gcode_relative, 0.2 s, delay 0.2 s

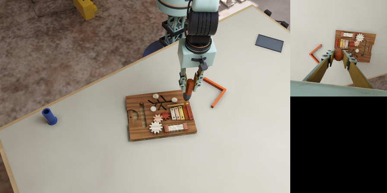R 654 -446 214, 2 -1 -100, -46 -89 0, 33. Base. Camera 1098 -937 1103, -47 29 -83, 54 84 -1

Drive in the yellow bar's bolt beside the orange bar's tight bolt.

G91 G1 X-0.6 Y0.3 Z10.0 A0.0 B0.0 C0.0 S0.0
